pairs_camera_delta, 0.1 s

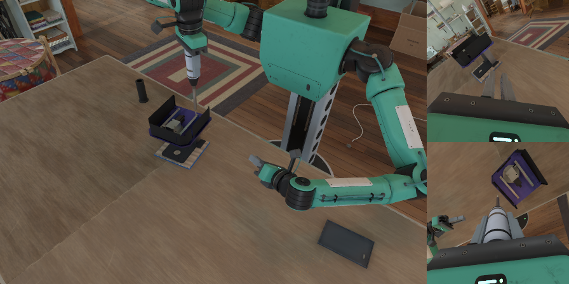R -61 -219 900, 2 71 70, -47 -61 63, 36. L 136 56 976, -48 -41 78, 76 25 60, 12. Base. Camera 883, -2 -71 -70

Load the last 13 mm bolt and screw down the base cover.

R: position x=-49 y=-10 z=+22 rotation rx=+0.1 ry=-0.1 rz=+0.1 grip=-10 | L: position x=+23 y=+17 z=-9 rotation rx=-10.8 ry=-4.4 rz=+10.4 | base forward=+0 left=+0 turn_left=+0.0
